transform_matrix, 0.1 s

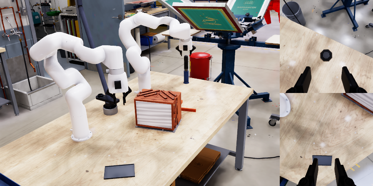R 351 -280 281, 4 -4 -100, 75 66 0, 34. L 216 690 271, -22 45 -86, 90 44 0, 62. Camera 1299 -1315 907, -57 73 -39, 80 59 -7
right matrix: -0.659 0.751 0.041 0.351 0.750 0.660 -0.043 -0.280 -0.059 0.002 -0.998 0.281; gripper: 0.034
left matrix: -0.381 0.897 -0.222 0.216 0.776 0.441 0.450 0.690 0.502 0.000 -0.865 0.271; gripper: 0.062

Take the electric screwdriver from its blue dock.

right matrix: -0.584 0.811 0.032 0.366 0.810 0.585 -0.039 -0.331 -0.050 0.003 -0.999 0.284
left matrix: -0.381 0.897 -0.222 0.216 0.776 0.441 0.451 0.690 0.502 0.000 -0.865 0.271
